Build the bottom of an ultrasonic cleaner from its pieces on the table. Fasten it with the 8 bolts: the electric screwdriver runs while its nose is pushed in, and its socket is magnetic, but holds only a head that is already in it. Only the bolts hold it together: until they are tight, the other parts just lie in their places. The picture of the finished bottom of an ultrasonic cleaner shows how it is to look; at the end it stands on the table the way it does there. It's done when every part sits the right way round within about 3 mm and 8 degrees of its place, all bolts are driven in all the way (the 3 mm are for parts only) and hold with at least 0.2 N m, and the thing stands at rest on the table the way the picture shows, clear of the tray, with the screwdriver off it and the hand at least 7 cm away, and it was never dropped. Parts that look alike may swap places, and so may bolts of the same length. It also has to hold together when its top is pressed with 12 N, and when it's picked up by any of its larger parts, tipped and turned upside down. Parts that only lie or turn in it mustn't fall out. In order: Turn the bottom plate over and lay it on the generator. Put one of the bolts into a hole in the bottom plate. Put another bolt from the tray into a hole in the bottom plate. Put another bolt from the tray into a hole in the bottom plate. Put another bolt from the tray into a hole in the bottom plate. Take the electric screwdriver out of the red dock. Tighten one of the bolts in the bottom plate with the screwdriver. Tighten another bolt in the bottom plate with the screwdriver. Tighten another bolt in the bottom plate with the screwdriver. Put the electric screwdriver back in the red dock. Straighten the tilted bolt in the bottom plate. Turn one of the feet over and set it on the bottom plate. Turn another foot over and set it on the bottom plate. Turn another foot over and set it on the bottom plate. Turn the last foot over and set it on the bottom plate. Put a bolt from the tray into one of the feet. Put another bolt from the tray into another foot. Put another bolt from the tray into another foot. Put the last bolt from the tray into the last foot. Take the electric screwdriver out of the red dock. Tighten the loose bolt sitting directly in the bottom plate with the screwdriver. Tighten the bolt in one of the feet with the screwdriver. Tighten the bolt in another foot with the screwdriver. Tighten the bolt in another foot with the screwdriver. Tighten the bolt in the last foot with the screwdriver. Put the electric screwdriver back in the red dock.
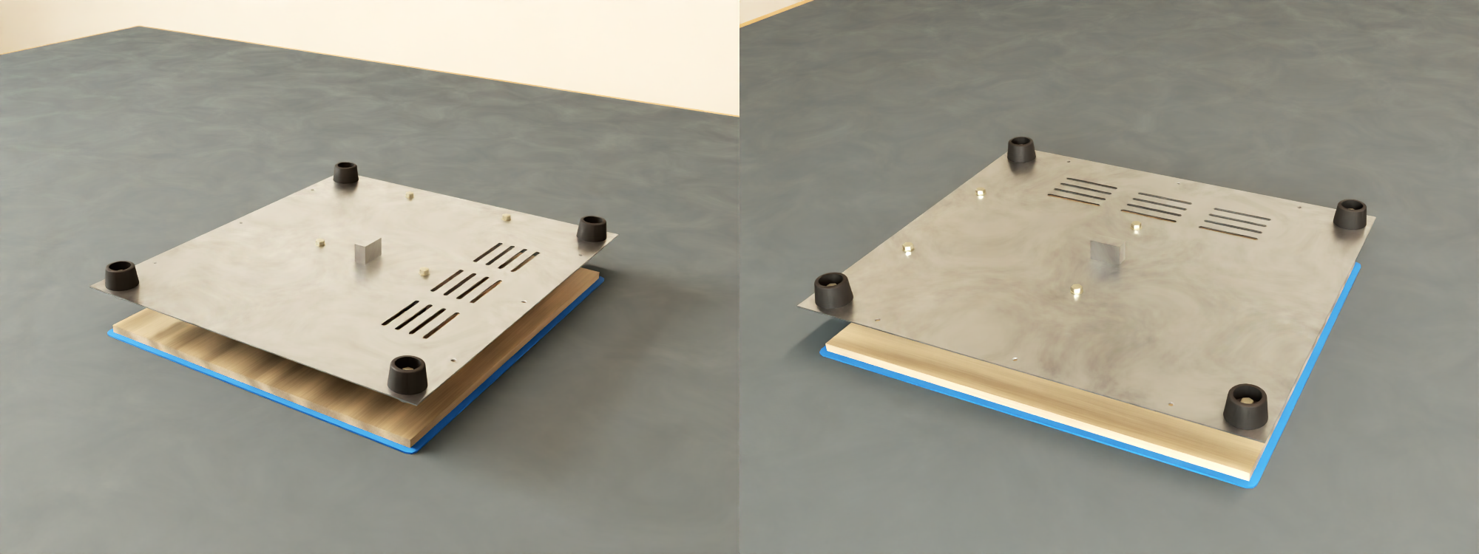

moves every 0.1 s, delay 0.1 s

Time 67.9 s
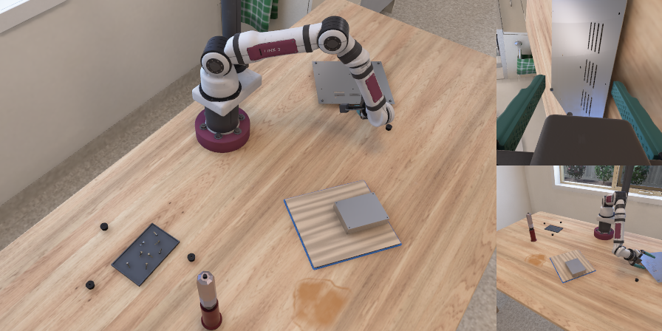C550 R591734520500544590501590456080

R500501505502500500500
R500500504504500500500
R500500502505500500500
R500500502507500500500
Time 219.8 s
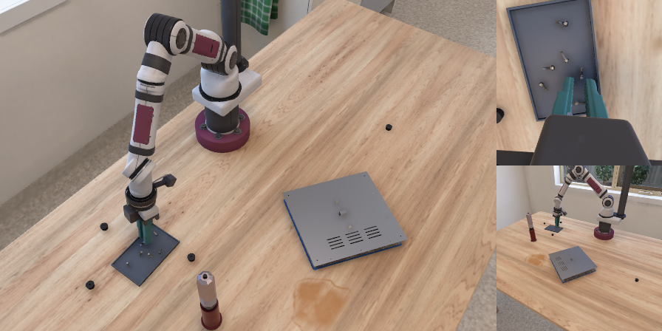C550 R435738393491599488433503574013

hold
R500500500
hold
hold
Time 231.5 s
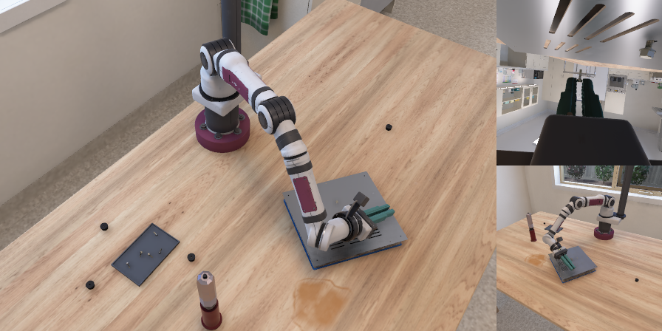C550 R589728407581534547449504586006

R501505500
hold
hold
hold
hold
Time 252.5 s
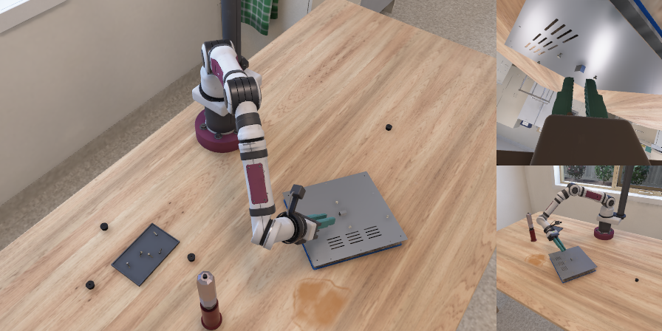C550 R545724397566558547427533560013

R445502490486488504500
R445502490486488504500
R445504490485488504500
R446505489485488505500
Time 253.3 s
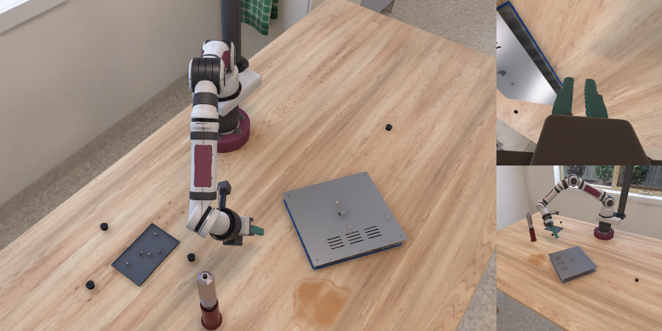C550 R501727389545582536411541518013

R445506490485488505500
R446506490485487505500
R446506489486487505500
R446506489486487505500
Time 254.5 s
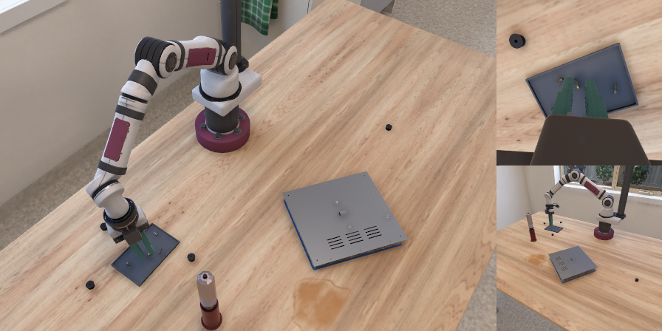C550 R434733377517598496414513451013

R469512497493493506500
R484514498496497503500
R494510499498499502500
hold
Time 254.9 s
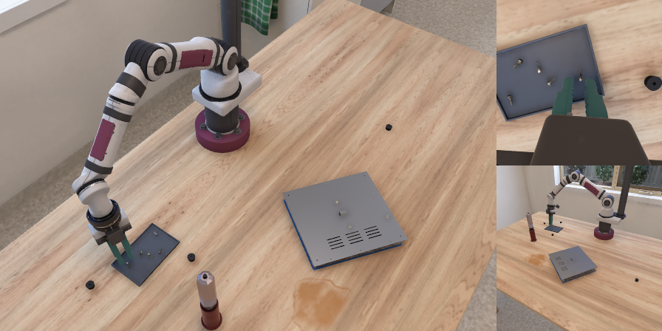C550 R424737376512599489417504444013

hold
R500500500
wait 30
R500501500
R499505500
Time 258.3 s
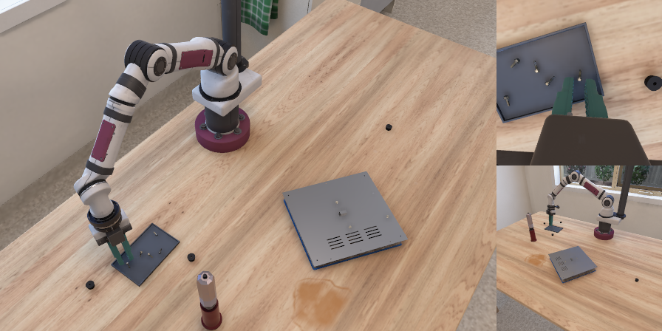C550 R424738376511599488417503444013

R499508500500501500500
R499509500
R500507500
R500504501
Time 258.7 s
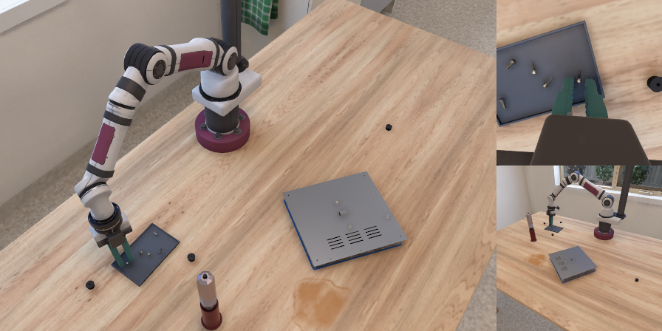C550 R424741376511599488417503444013

hold
hold
R500501500500500500487
hold
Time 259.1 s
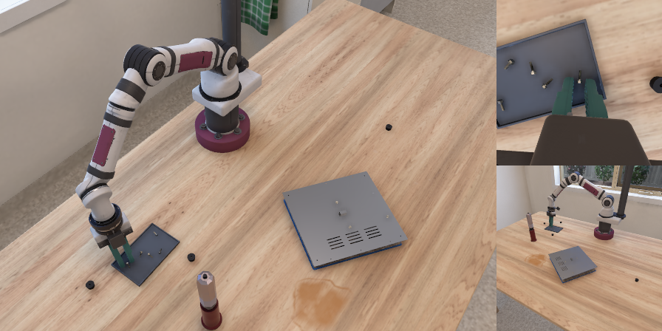C550 R424741376511599488417503444013

hold
hold
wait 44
R503496500501500500500
R508489501502501499500
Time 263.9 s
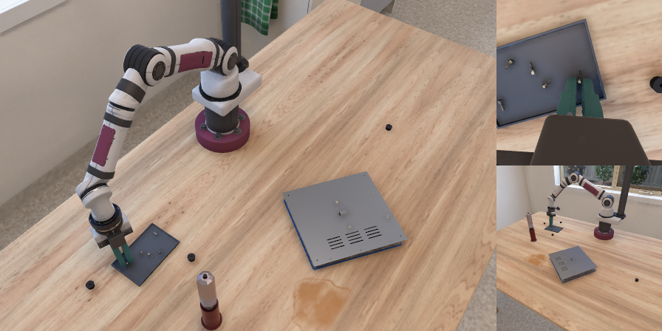C550 R424741376511599488417503444006

R521485505505503498500
R536485509509505497500
R546488512512506496500
R549490512514507496500
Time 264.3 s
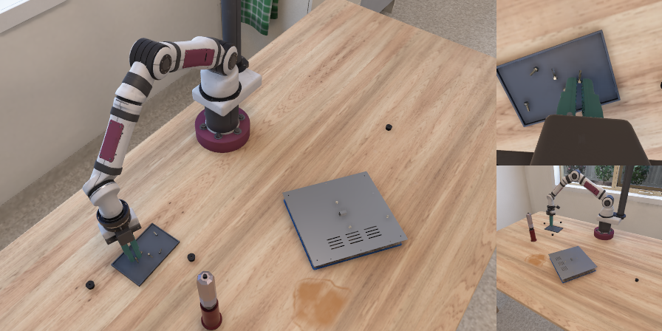C550 R432736378512599494415508448006

R550491514515508497500
R552490516516508498500
R552490517516508499500
R552490517516509499500
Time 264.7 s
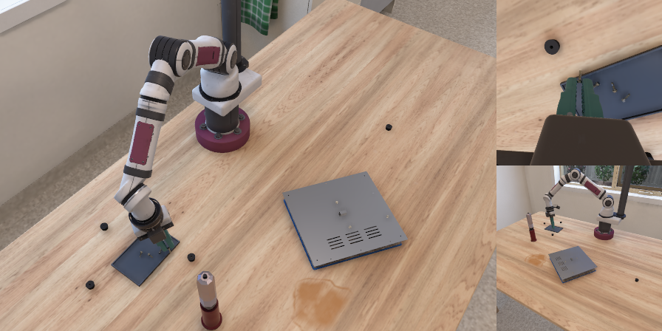C550 R452732383516598512410519460006

R553490517515509499500
R553489517515509499500
R553490517515508499500
R554491517515508499500
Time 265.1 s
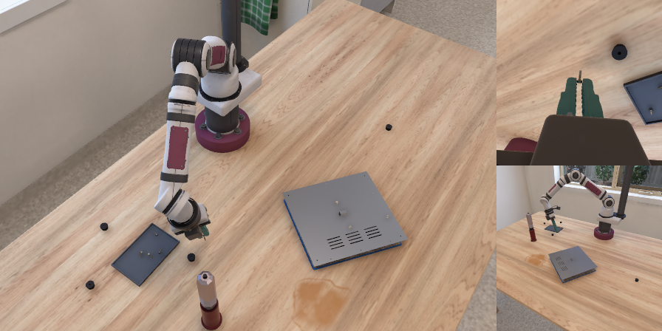C550 R473728389518594530406526476006

R554492518515509499500
R554492518514509499500
R553493518514509500500
R553494517514509500500
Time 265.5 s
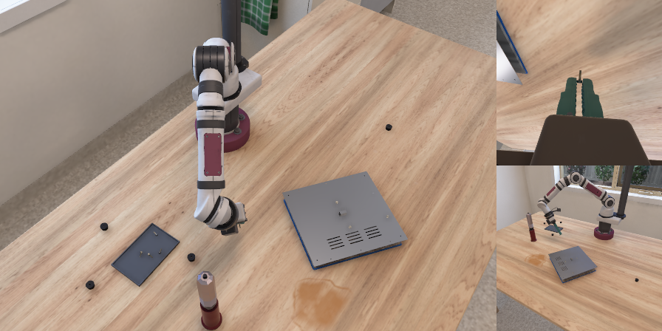C550 R495725396523586546405529493006

R552495516515509499500
R553495515514508499500
R554496516514508500500
R554497517514509500500
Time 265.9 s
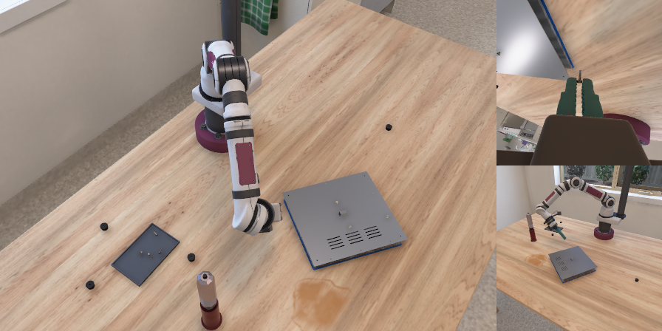C550 R516723403528576559404528509006

R554497516514509500500
R554498515514509500500
R555499515514509501500
R556501515514509501500
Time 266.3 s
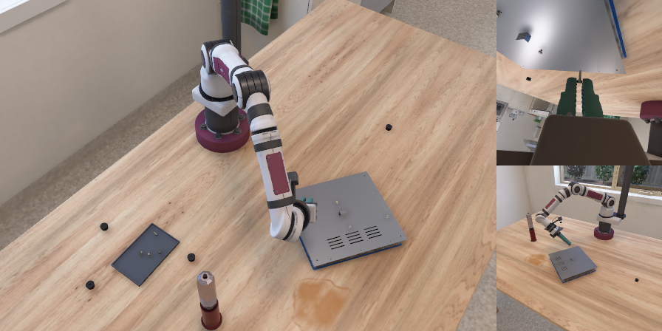C550 R538721409534564569406523524006

R555503514513509501500
R554504514513509500500
R552505515513508500500
R551505517514508501500
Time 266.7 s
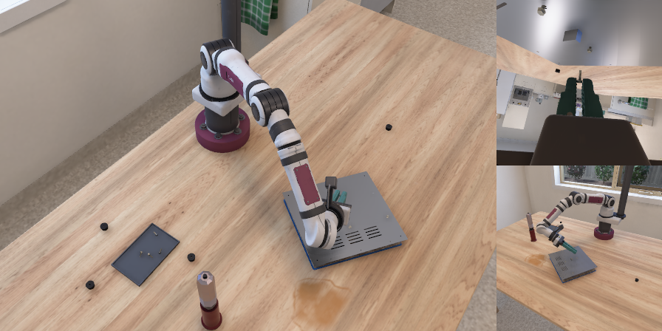C550 R563723416541549577409514540006

R548507519514507501500
R543510519513507501500
R530514514509505501500
R516516507505503500500
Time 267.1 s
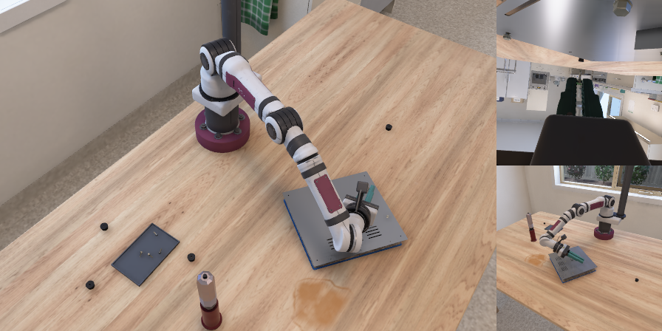C550 R580725422545537581412504547006

R506513502
R502506500501501500500
R501502500
hold
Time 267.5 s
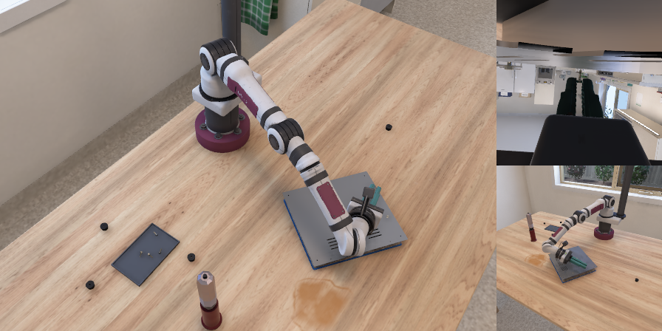C550 R584730424547533582413502549006

hold
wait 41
R500499500
hold
hold
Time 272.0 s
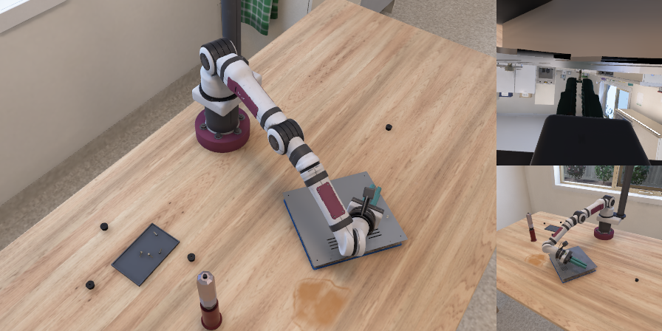C550 R584730424547533582413501550006

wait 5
R500500499
R499501499
R499502499
hold
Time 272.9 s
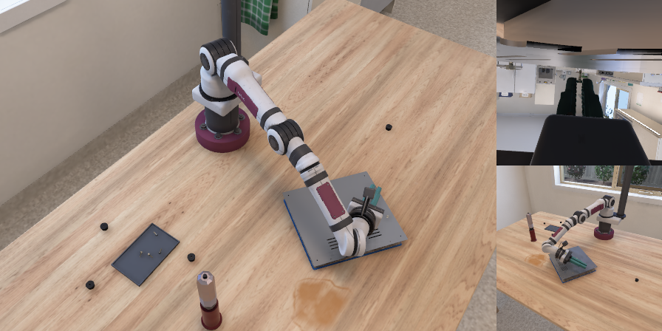C550 R584730424547533582413501550006

R500502500
R500503500
hold
R500502500
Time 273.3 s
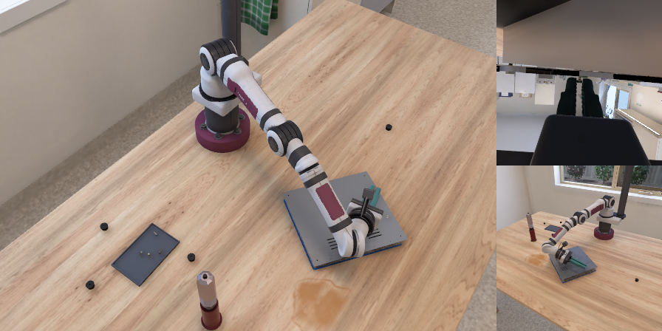C550 R584731424547533582413501550006

R500502500
R500502500
R500502500
R500502500
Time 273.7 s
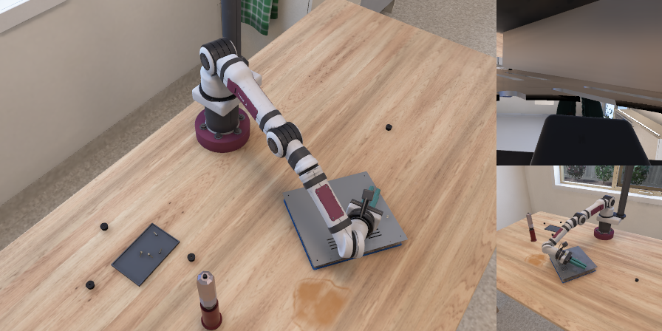C550 R584732424547533582413501550006

R500502500
R500502500
R500502500
R500502500
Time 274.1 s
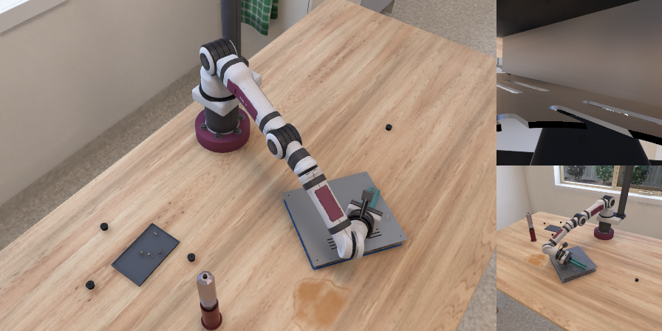C550 R584733424547533582413501550006

R500503500
hold
hold
hold
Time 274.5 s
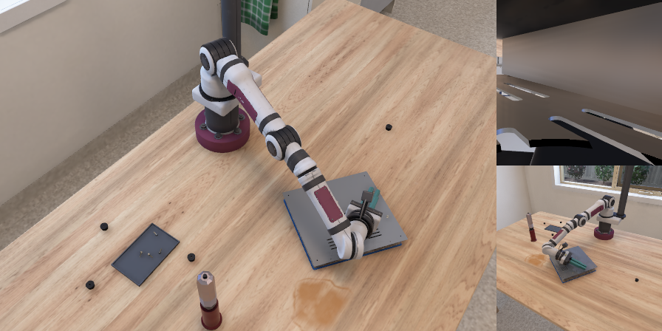C550 R584733424547532582413501550006

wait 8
R500502500499500500514
R500502500499500500507
hold
hold
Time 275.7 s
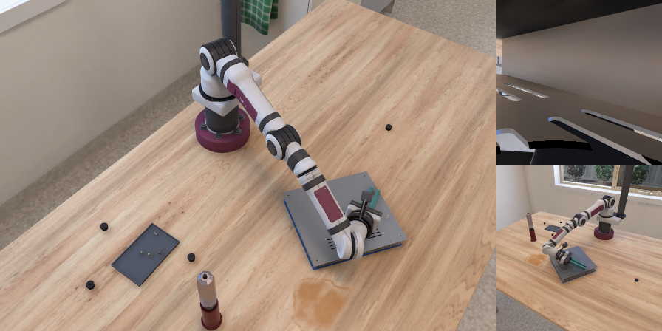C550 R584733424547533582413502550013

hold
hold
hold
hold
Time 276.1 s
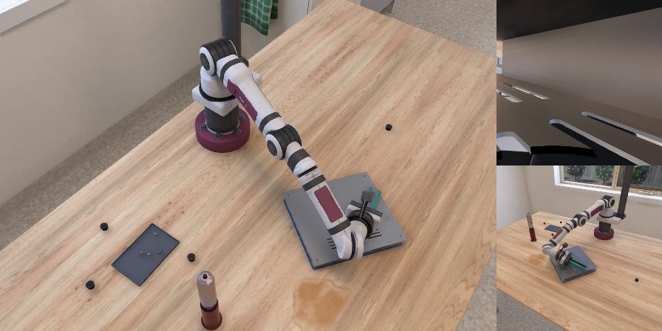C550 R584733424547533582413502550013

hold
hold
hold
hold
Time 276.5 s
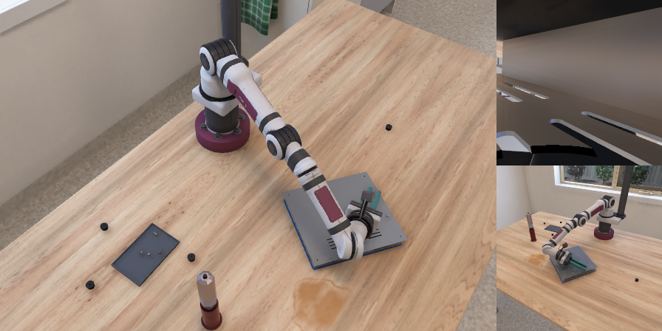C550 R584733424547533582413502550013

hold
hold
hold
hold
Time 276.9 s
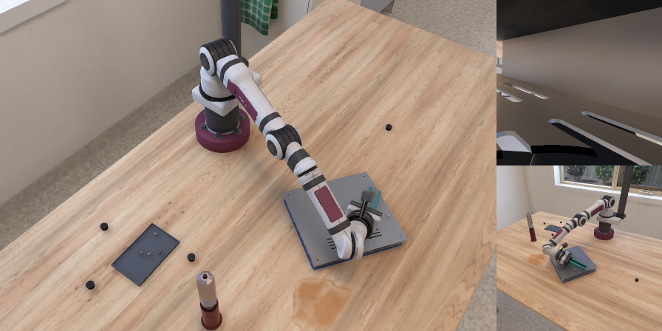C550 R584733424547533582413502550013

hold
hold
hold
hold
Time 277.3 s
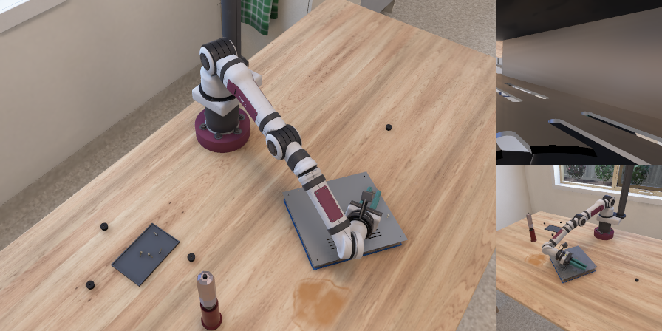C550 R584733424547533582413502550013

hold
hold
hold
hold
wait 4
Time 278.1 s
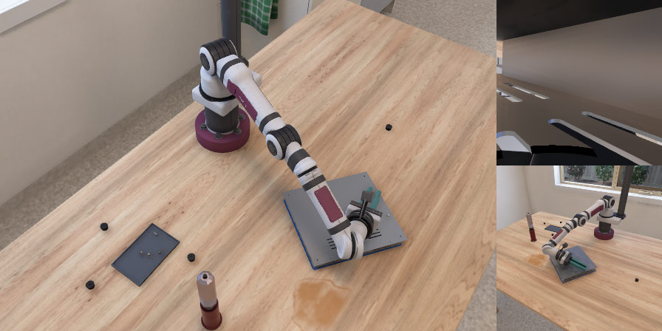C550 R584733424547533582413502550013

hold
hold
hold
hold
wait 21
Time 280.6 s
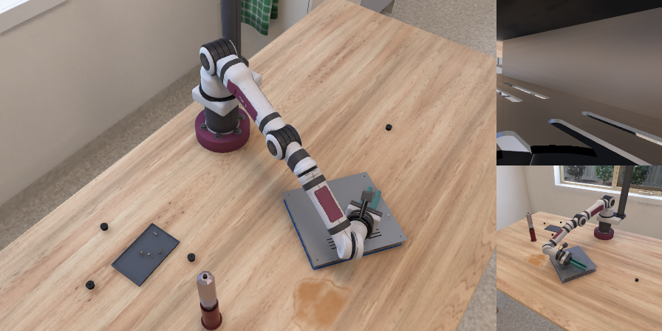C550 R584733424547533582413502550013

hold
hold
hold
hold
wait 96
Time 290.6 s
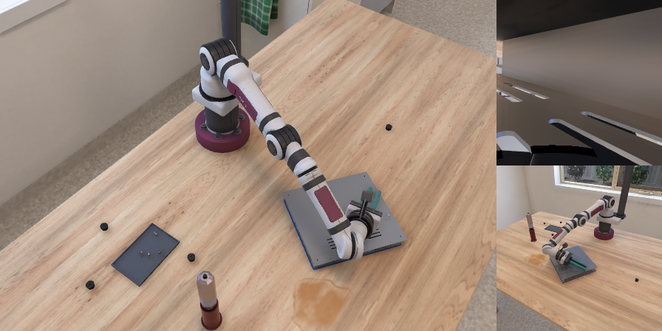C550 R584733424547533582413502550013

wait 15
R500499499
R498493497499500500500
R495485494497499501540
R486477487493498502540
R477474479488497503540
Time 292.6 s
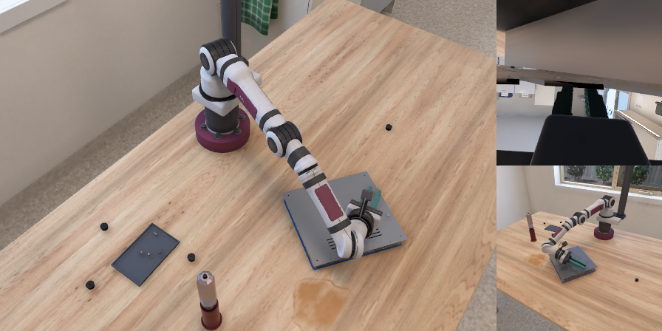C550 R583730423547534581413502549013

R469474474485496504530
R465474471484495505500
R462474471484494505500
R461474471484494506500
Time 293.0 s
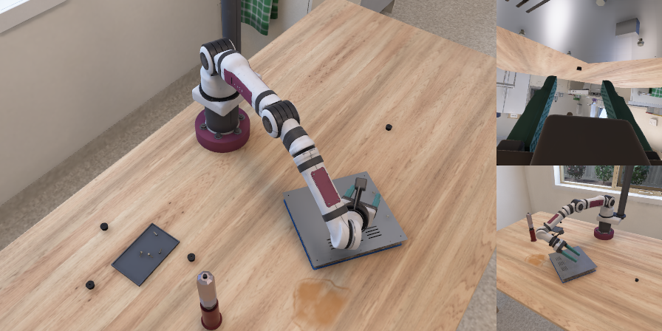C550 R570718412541554574410508544054

R460476471483495506500
R460477470483495506500
R462477470483495505500
R463477470483495505500
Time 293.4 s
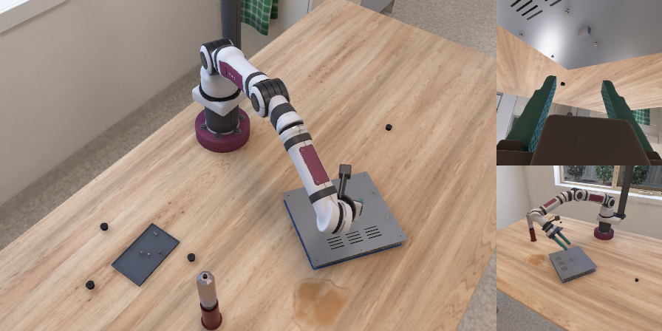C550 R556709402533571563408510537054

R462477470483496506500
R462477469483496506500
R462478467483496506500
R461479467484496505500
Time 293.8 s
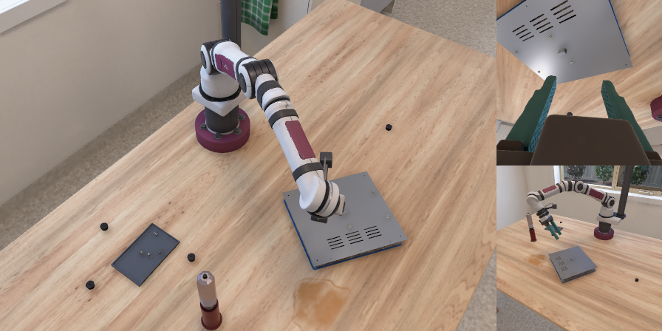C550 R539698388523587543405512528054

R459478467483496505500
R459477468483496506500
R460477468483496506500
R460479467484496506500
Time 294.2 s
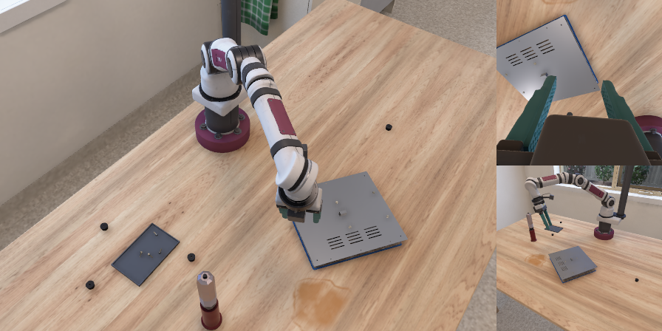C550 R522689376515596523403510521054

R459480466484496506500
R458482465484495505500
R458486465485495505500
R457490464485496505500
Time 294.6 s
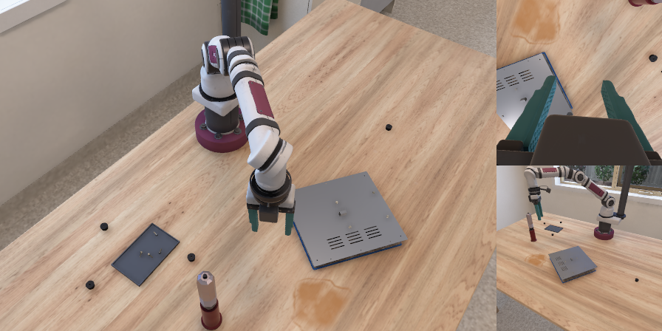C550 R506681363508600502401508512054

R457494463486496504500
R457497463487496503500
R459500466489497503500
R462502471490497503500
